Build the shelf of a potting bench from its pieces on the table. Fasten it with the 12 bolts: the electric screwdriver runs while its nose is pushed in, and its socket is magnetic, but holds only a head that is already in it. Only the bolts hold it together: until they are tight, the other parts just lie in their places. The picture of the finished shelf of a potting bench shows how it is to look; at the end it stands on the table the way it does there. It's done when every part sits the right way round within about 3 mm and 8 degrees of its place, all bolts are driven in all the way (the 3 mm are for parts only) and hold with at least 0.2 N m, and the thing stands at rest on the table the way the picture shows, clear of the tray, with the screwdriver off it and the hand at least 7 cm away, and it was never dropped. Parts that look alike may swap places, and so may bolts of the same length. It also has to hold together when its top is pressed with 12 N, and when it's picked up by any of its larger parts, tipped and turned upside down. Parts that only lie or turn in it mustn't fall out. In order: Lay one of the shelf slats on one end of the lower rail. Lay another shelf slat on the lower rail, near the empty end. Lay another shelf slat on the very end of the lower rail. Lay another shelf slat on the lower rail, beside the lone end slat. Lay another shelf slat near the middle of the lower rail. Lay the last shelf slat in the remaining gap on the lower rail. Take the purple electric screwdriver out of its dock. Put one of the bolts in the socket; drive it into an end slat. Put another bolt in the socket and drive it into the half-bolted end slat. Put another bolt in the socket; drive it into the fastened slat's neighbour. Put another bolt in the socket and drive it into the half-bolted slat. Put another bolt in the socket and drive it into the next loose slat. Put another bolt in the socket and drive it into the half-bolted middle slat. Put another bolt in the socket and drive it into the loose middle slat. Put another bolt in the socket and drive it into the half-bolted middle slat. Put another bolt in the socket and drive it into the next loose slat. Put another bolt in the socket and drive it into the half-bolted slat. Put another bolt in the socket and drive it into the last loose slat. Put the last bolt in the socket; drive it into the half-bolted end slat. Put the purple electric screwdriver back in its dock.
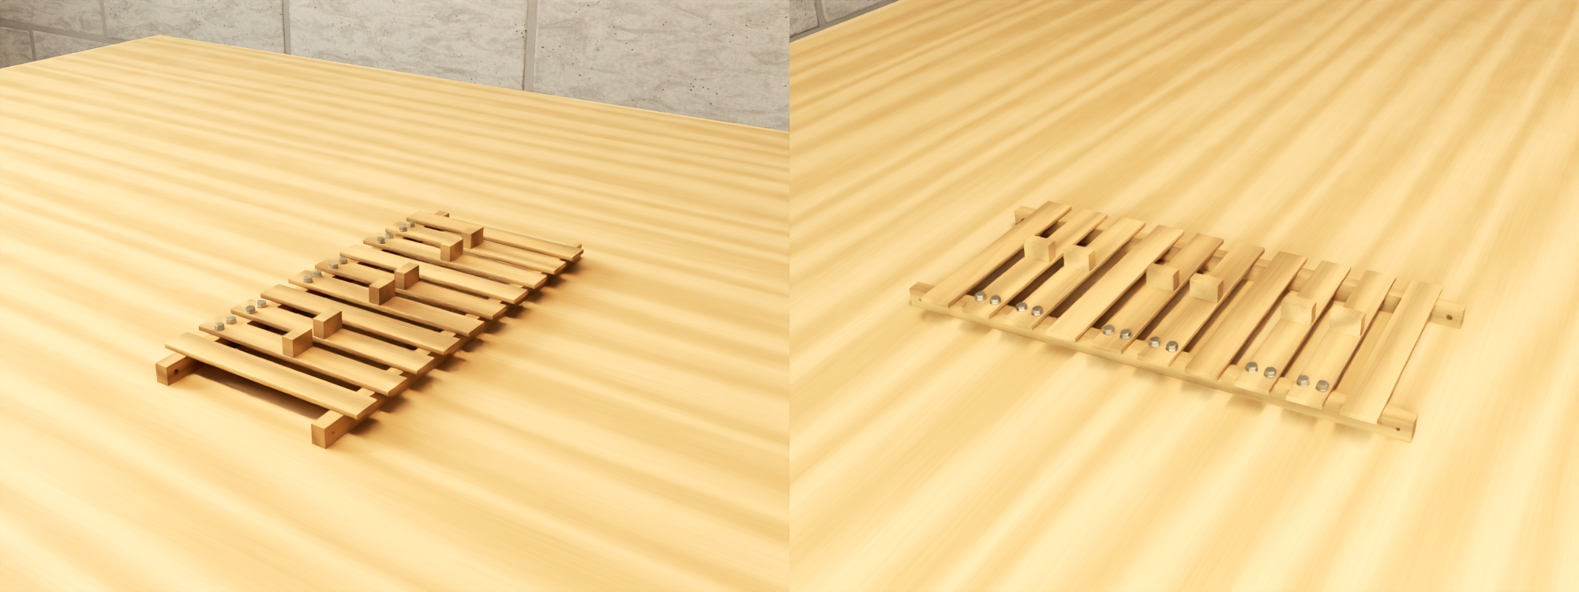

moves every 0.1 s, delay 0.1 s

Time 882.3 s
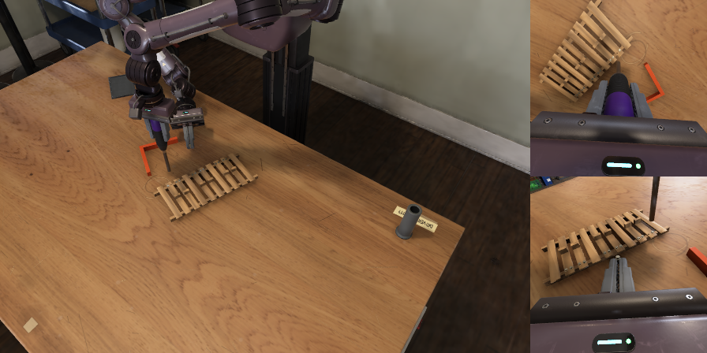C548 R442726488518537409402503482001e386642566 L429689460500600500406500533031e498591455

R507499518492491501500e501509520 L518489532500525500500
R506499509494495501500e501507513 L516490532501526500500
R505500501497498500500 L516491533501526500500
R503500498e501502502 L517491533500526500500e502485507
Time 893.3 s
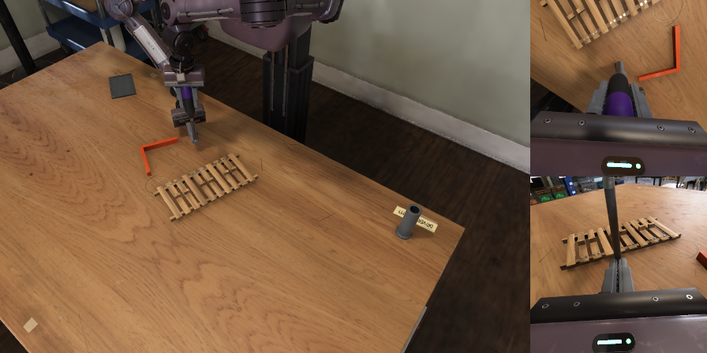C548 R445726493528527408404500470001e386647576 L445688493500600500400500498031e501590453

Le499497502
hold
L502498500
R501500502
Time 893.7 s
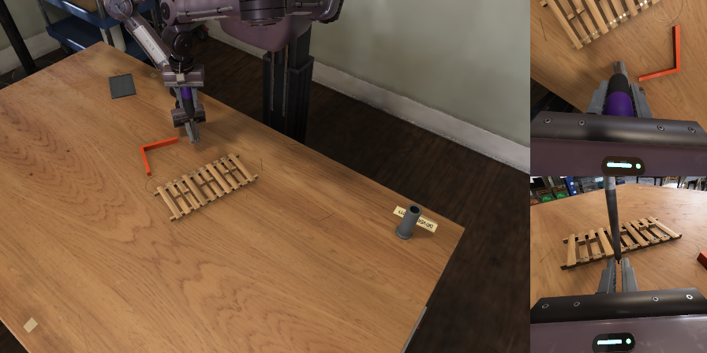C548 R445726493529527408405500470008e386647576 L445688493500600500400500498031e501589454

R500500503e500501507
R499499507
R498499511e499499513
R496499516e499499521 L501496500
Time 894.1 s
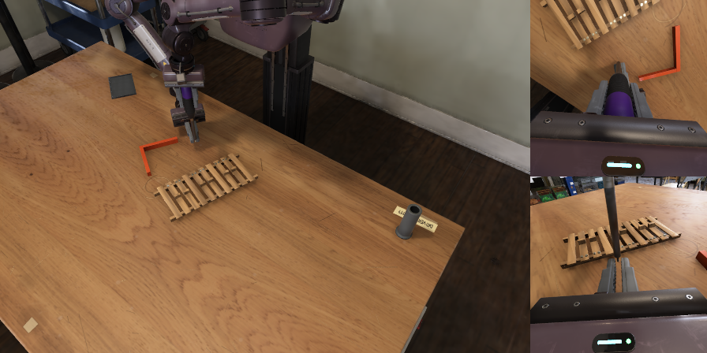C548 R444726494529527408405500470008e386647578 L445688492500600500400500498031e501589454

R494499523e500497530 L501493499
R498498517502500501492e500495527 L498492492500501500500
R506496499506500503500e499493514 L494494482500502500500
R513494481510500504500e498496503 L489497470500503500500
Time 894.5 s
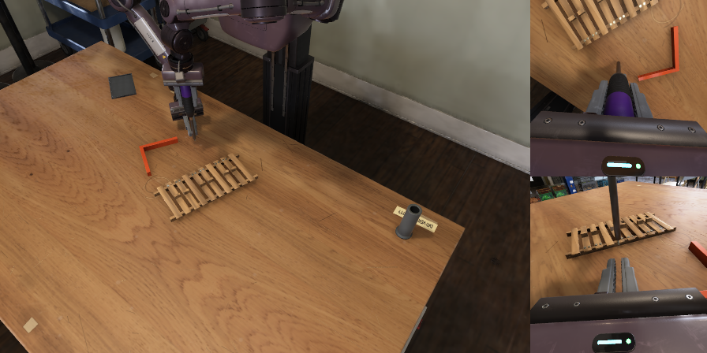C548 R442725502528529408405500470008e386645590 L444686491500600500400500499031e502588454

R518494468511500503500e500502496 L485500460500505500500
R520494462511500503500e502507486 L483502455500506501500
R521494461511500504500 L482503455500505501500
R520496464510500504500 L484504459499505501500
